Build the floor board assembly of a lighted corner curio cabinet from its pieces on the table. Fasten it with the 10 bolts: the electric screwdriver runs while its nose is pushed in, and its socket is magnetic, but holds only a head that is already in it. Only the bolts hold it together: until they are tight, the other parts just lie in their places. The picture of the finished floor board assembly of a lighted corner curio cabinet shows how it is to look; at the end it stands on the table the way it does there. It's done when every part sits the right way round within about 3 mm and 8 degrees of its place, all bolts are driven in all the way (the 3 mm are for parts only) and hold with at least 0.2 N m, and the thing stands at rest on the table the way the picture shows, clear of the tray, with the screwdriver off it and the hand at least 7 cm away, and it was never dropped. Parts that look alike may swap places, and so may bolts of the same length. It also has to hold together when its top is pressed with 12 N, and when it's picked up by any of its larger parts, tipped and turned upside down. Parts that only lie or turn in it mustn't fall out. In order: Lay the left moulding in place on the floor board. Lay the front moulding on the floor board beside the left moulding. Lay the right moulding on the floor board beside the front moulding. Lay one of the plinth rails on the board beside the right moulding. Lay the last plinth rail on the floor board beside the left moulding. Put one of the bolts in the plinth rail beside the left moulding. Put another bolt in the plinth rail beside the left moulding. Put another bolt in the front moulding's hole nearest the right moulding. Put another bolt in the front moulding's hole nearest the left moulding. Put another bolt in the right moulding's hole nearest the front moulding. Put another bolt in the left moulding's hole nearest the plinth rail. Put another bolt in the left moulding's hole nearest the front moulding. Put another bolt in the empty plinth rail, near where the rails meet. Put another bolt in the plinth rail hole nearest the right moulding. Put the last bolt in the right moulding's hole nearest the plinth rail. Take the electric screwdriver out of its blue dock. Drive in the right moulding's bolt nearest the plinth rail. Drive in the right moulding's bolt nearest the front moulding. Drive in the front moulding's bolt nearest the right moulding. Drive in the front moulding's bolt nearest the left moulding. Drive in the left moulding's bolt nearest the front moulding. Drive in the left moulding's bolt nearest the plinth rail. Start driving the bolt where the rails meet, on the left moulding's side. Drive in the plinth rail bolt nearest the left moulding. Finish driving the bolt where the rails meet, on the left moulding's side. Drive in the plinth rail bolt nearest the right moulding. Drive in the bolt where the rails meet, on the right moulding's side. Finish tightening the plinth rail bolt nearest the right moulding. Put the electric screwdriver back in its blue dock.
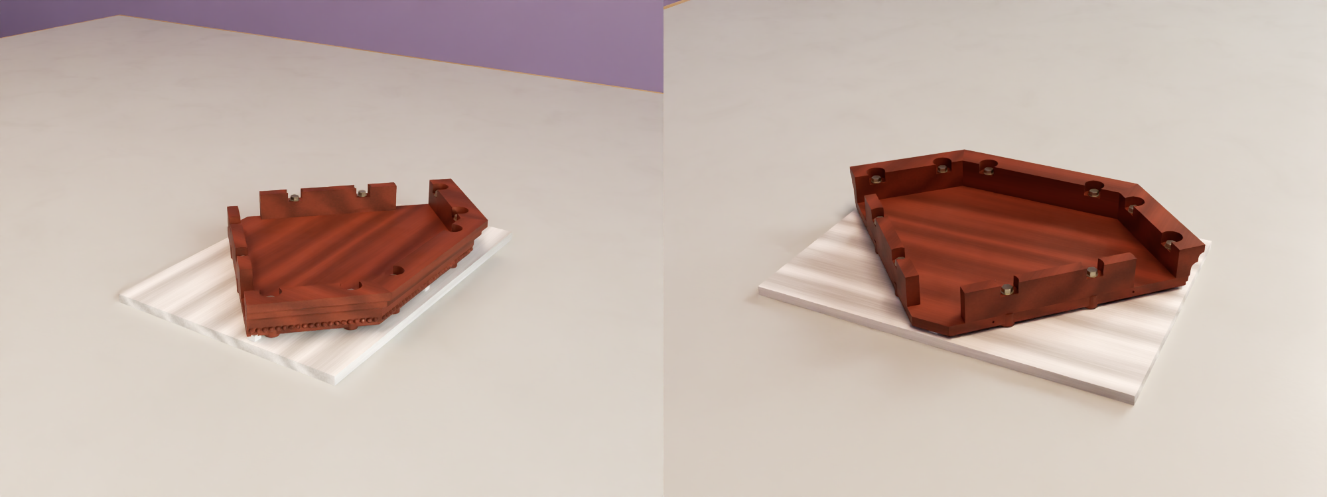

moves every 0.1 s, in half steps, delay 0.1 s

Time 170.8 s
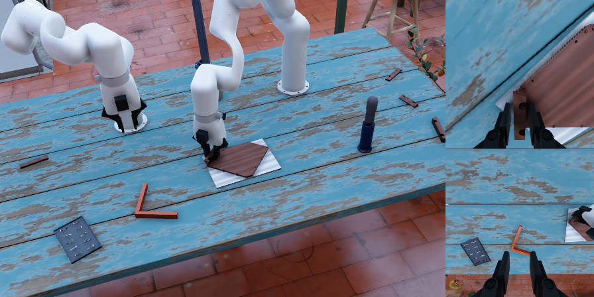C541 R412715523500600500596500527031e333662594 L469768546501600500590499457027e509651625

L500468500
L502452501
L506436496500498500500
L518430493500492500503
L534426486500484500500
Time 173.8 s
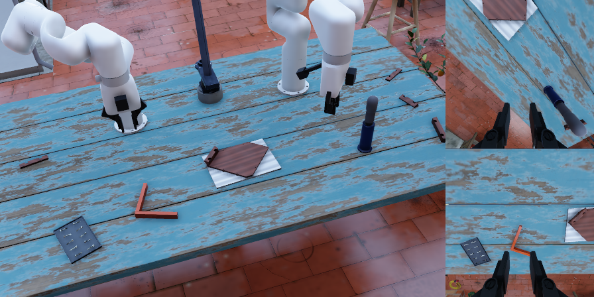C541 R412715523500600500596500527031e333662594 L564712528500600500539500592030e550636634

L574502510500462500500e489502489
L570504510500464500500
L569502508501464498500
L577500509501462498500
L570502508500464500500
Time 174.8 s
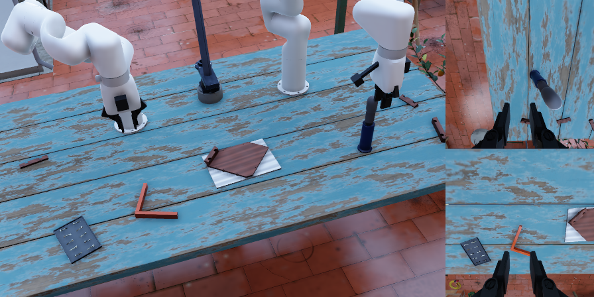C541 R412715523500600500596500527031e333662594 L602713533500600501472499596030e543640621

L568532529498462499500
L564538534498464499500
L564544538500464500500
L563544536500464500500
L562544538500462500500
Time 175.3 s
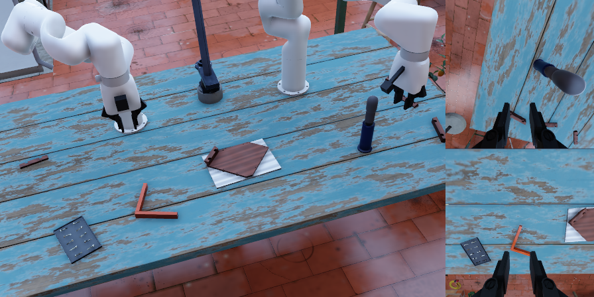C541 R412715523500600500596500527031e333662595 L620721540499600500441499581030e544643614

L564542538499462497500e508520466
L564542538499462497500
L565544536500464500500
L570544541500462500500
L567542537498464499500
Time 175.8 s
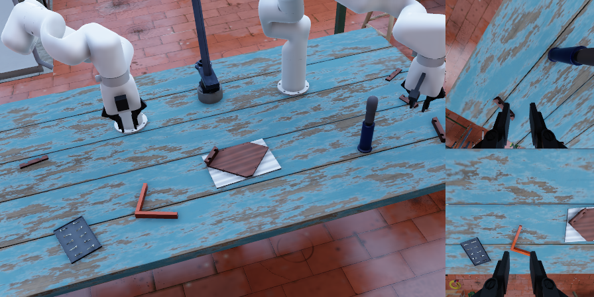C541 R412715523500600500596500527031e333662595 L637733551500600501417499556030e548649604

L567544537498464499500
L568546540500462500500
L563544536500462500500
L561544535499464497500
L558546533499466497500
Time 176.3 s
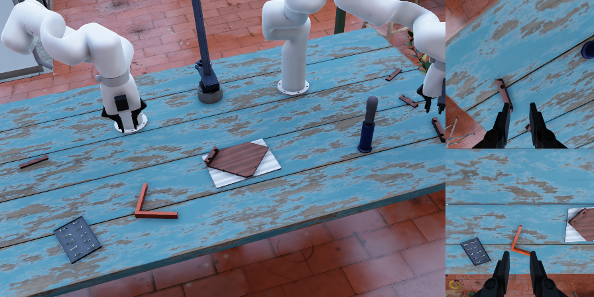C541 R412715523500600500596500527031e333662595 L653743559499600500404499528030e558657596

L547548527498472499500
L535546519500480500500
L525540513501488498500
L511530505499494497500
L503516503
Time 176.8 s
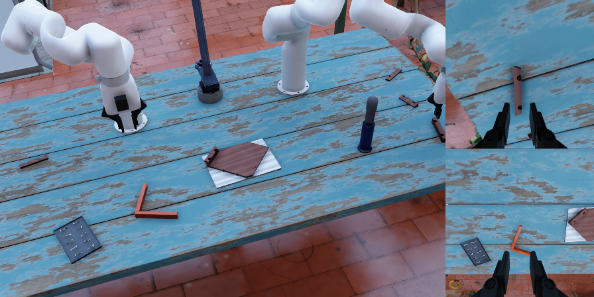C541 R412715523500600500596500527031e333662595 L666757567499600500400499503030e567664591

L501506503
hold
hold
hold
hold
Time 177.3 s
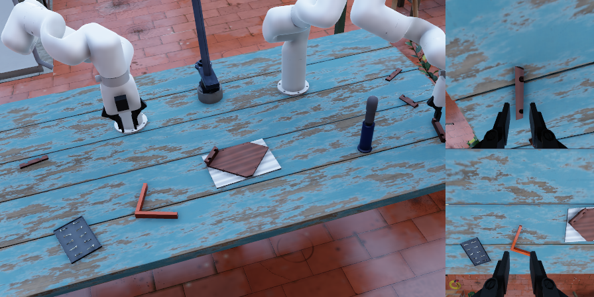C541 R412715523500600500596500527031e333662594 L666759567500600500400500502030e567665591

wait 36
L501504498
L501510498
L500522500e502514490
L502528501
L499530502
L501526503500500500500
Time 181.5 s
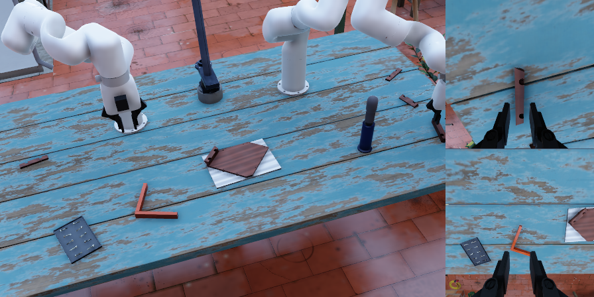C541 R412715523500600500596500527031e333662594 L666763567500600500400500502030e568667589

L499522502
L502516501
L501512498
L499514502
L500512500
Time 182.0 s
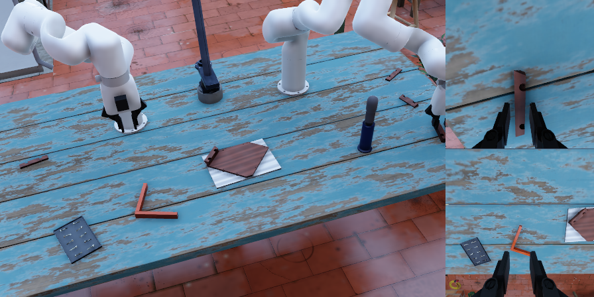C541 R412715523500600500596500527031e333662594 L666768567500600500400500502030e569669588

L499512502
L500510500
L500510500
L500508500
L500504500
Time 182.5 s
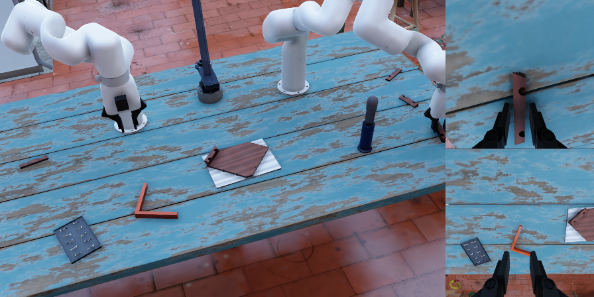C541 R412715523500600500596500527031e333662594 L666771567500600500400500502030e570671587

hold
L500502500
L500500500500500500470
L500500500
hold
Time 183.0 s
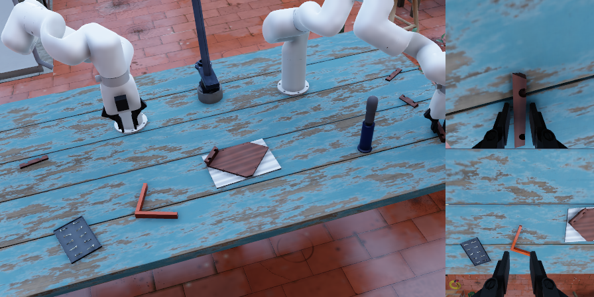C541 R412715523500600500596500527031e333662594 L666772567500600500400500502030e570671587

hold
hold
hold
hold
hold
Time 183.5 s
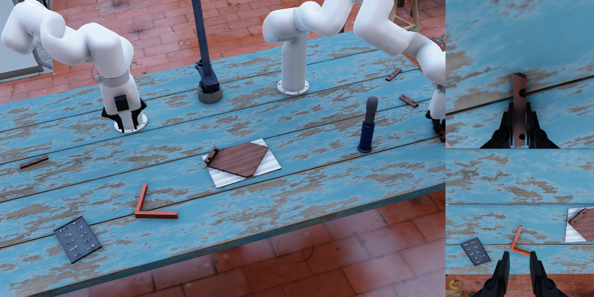C541 R412715523500600500596500527031e333662594 L666772567500600500400500502015e570671587

hold
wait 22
L500494500
L500486500
L500470500
L497456501500502500500
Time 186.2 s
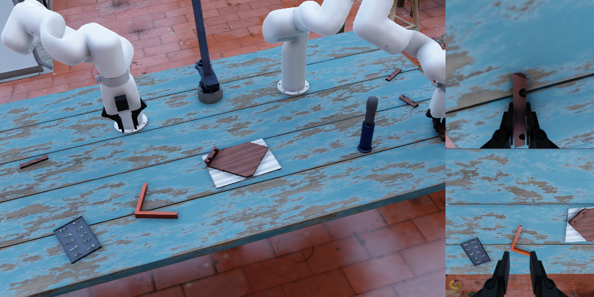C541 R412715523500600500596500527031e333662594 L666770567500600500400500502015e569670588

L491444501500508500500
L478440499502514501500
L464442498502524501500
L454444496500532500500
L451450498502536501500e458460528
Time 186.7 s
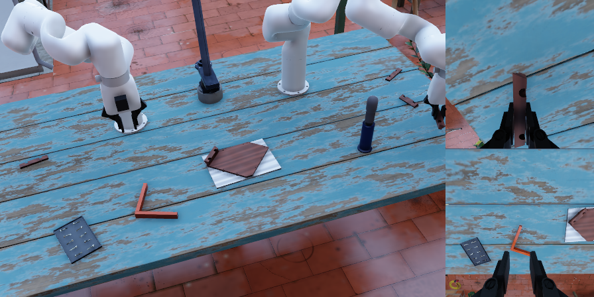C541 R412715523500600500596500527031e333662594 L661755567501600500401501515015e564662592

L445450496501538503500
L443452495501538503500
L446454499500538500500
L444452493500540500500
L443450495502540501500
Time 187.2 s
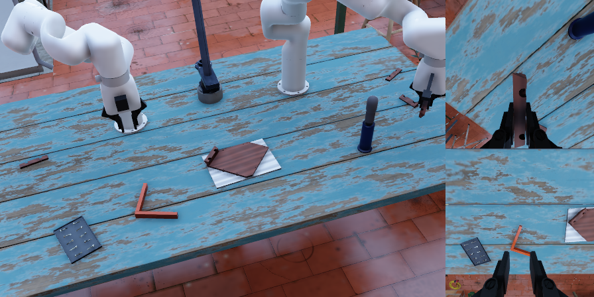C541 R412715523500600500596500527031e333662594 L647743566500600499412501548015e553650603

L442450497502538501500e469466558
L444450498502538501500
L443452495502540501500
L445452496502540501500
L442454497501538503500e467488542
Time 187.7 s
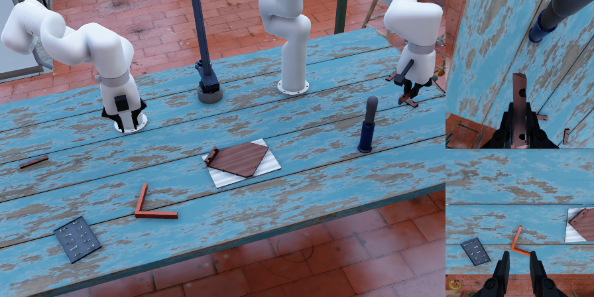C541 R412715523500600500596500527031e333662594 L632730565501600500435501576015e545641620

L443450495501538503500
L443450495502538501500
L445448496500538500500
L441448496499540502500
L442450497501538503500
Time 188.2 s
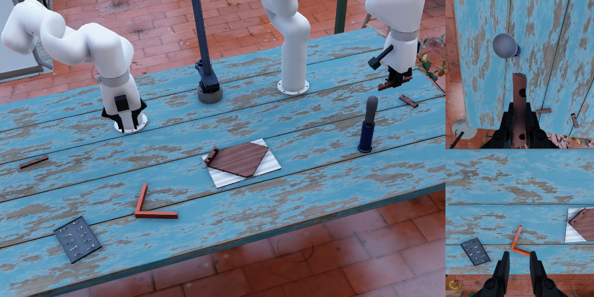C541 R412715523500600500596500527031e333662594 L617717565500600500465500594015e532640626

L444456498502538501500
L443460495500540500500
L445472496500540500500e467506525
L448484495501538503500
L446490494502538501500
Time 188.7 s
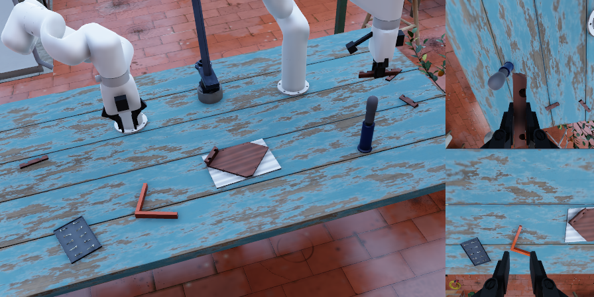C541 R412715523500600500596500527031e333662594 L603708564500600500500500600015e520643631

L443494495500538500500
L443496495500538500500
L444496498499538502500
L445496496500538500500e480506531
L445494496500538500500
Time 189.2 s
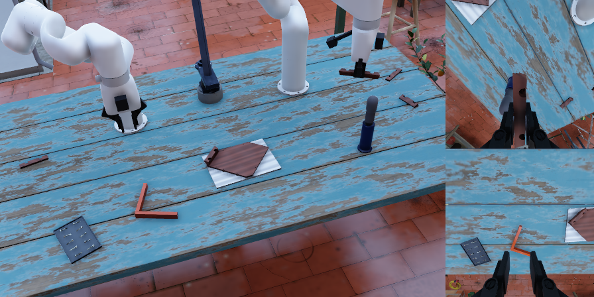C541 R412715523500600500596500527031e333662594 L588707563500600500534500594015e512645638

L441498496502540501500
L442498497502538501500
L444498498500538500500
L446496499499538502500e492506534
L446498499499538502500
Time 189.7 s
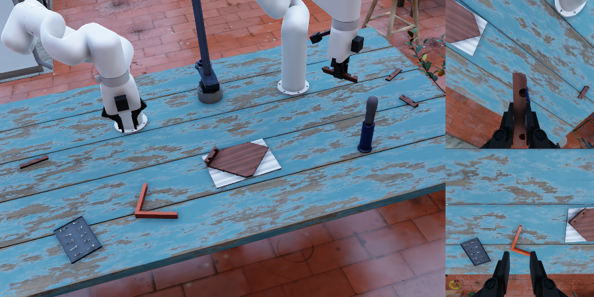C541 R412715523500600500596500527031e333662594 L573706563501600500565499576015e507648646

L447498497502538501500
L445496496500538500500
L447496497500538500500
L446498499500538500500e502502531
L444498498500538500500
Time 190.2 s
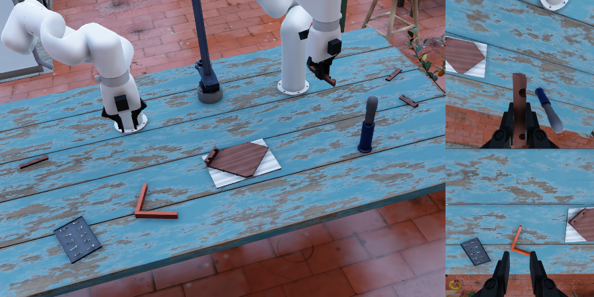C541 R412715523500600500596500527031e333662594 L558705562501600500587499548015e505649654

L444502498499538502500
L442508497501540503500
L442518497502538501500
L442528497500538500500e509500524
L442538497500540500500
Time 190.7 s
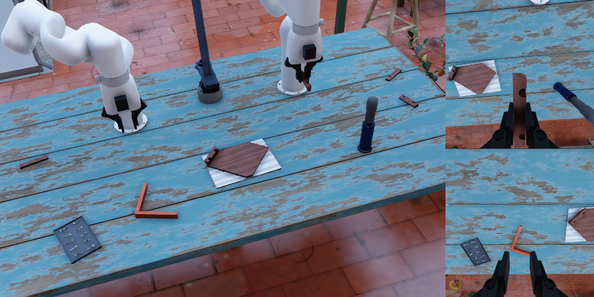C541 R412715523500600500596500527031e333662594 L545707562500600501598500519015e506650661

L448540495500538500500
L446540494500538500500
L443542495499538502500
L445542496497538501500e515494511
L445544496498538499500
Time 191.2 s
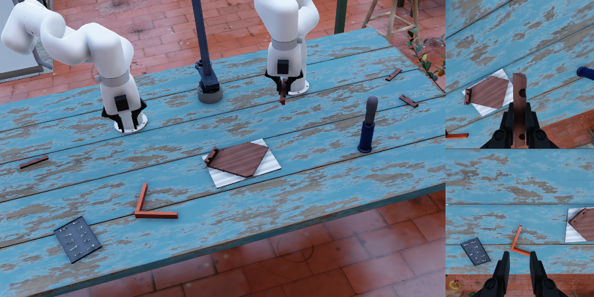C541 R412715523500600500596500527031e333662594 L529718561500600501598500480015e509649665

L445544496498538499500
L444544498500538500500
L444544500499538502500
L444540500499538502500
L443542502500538500500e521486487
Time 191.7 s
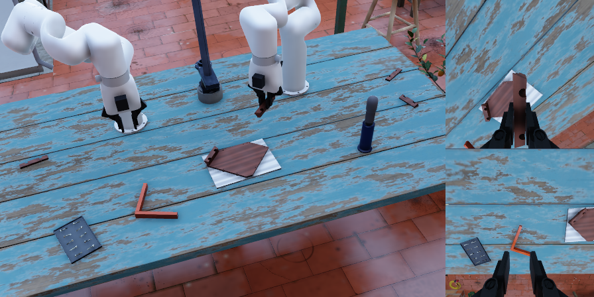C541 R412715523500600500596500527031e333662594 L514730560500600500585500447015e512647665

L444542500500538500500
L442544497497540501500
L446544494497538501500
L445544496500538500500
L446540494500538500500
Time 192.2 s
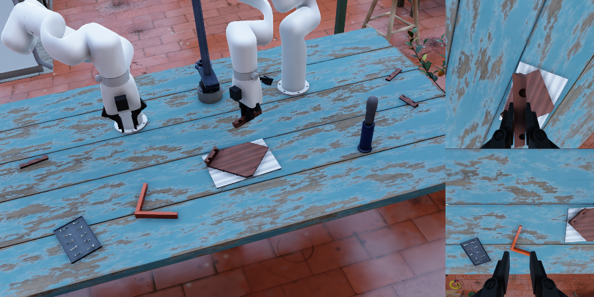C541 R412715523500600500596500527031e333662594 L499742560501600501561500421015e517643659

L448540495497536501500
L454542496497534501500
L465544496497526501500
L476546496499518502500
L487546499499510502500
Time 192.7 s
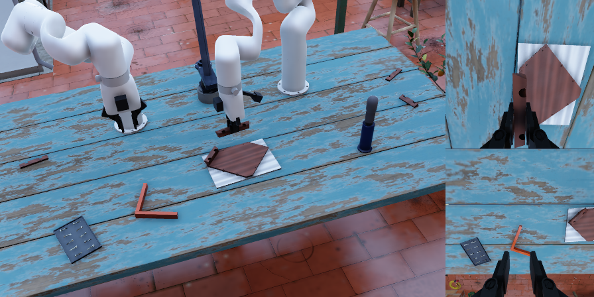C541 R412715523500600500596500527031e333662595 L487753559501600500535500406015e518642648

L498540499
L504532500
L504522500
L503510499
hold
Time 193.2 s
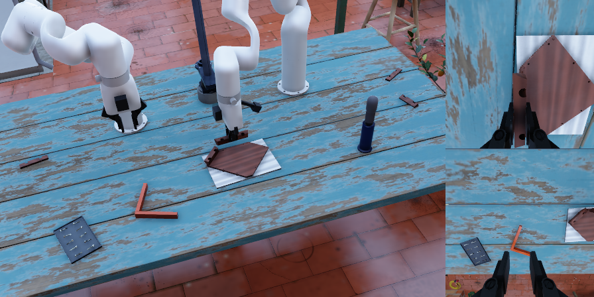C541 R412715523500600500596500527031e333662595 L486761559500600500533500405015e514644644

L501500498
hold
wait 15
L502504501
L502506501
L502510501
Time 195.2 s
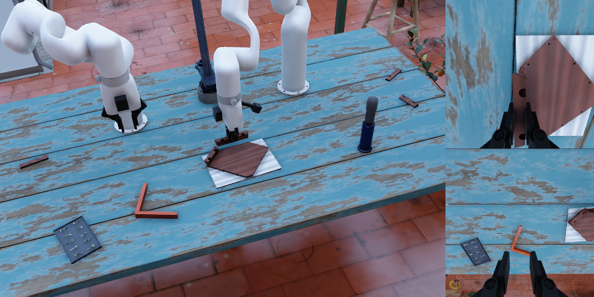C541 R412715523500600500596500527031e333662594 L487762559500600500533500406015e513644644

L500510500
L502512501
L502512501
L499512502
L500510500498498499500
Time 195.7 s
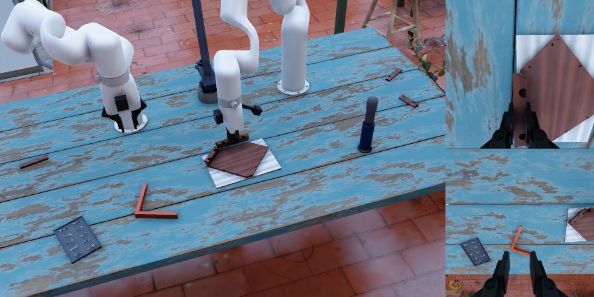C541 R412715523500600500596500527031e333662594 L487765559500600500533500406015e512645643

L500510500
L498508499500500500500
L497506497
L496504498
L497504501
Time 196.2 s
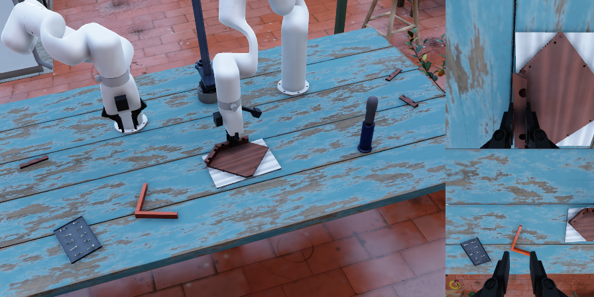C541 R412715523500600500596500527031e333662594 L487767559500600500533499406015e510646642

L498504499
hold
L500504500
hold
L500504500
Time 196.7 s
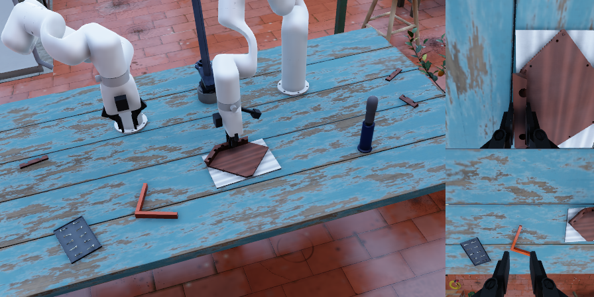C541 R412715523500600500596500527031e333662594 L486768559500600500533499406015e509647642

L500504500
hold
L500500500
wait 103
L500500500500500500515
L500500500500500500512
hold
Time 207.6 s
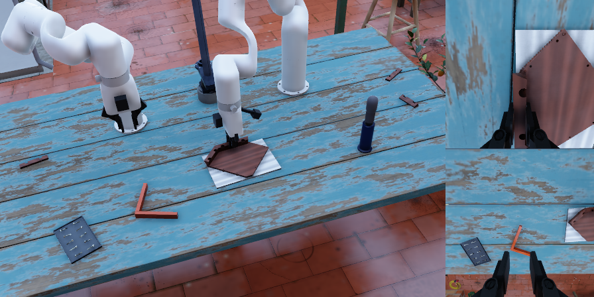C541 R412715523500600500596500527031e333662594 L486768559500600499533499406015e509647641

hold
L500496500
L500492500
L500478500
L498462499
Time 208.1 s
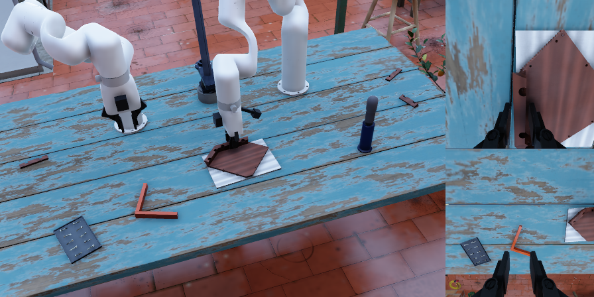C541 R412715523500600500596500527031e333662594 L486768559500600499533499406027e510646642

L503444499500498500500
L513438506500496500500e547476522
L532440507501490498511
L554458517503482497500
L576476520503476497500
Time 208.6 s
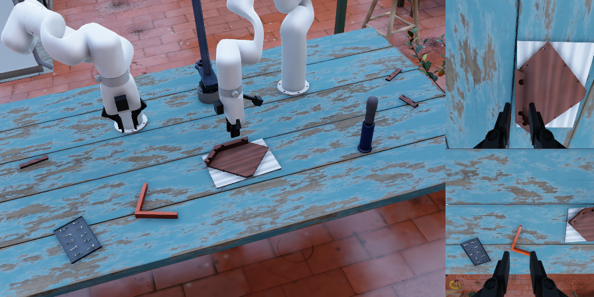C541 R412715523500600500596500527031e333662594 L489754559500600499536499407027e521641646

L589494525503472497500
L601502528502468496500
L603504529501468498500
L605504530503466499500
L607502530503466499500
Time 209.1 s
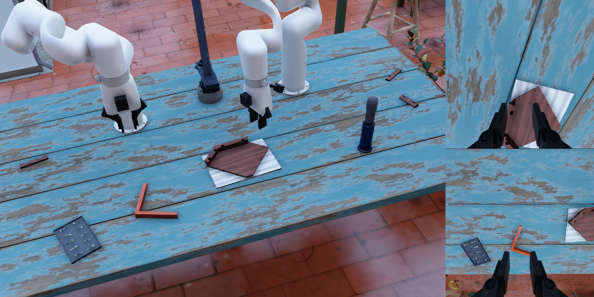C541 R412715523500600500596500527031e333662594 L512751566502600500559499419038e522641659

L602504531503468499500
L601504528501468498500e488508512
L602504526501468498500
L599502527503468499500
L597502528503470499500
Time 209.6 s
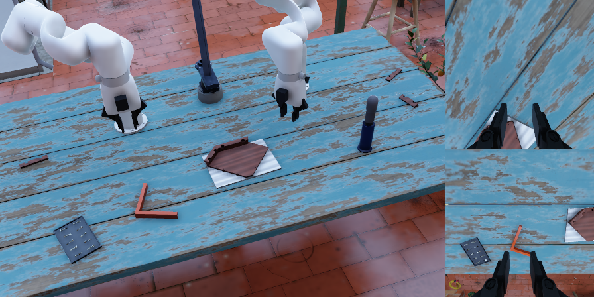C541 R412715523500600500596499527031e333662595 L540752573502600502580500440038e518644665

L598502529501470498500e489502485
L602504531501468498500
L602502526501468498500
L603502524501470498500e512486457
L602502526501470498500
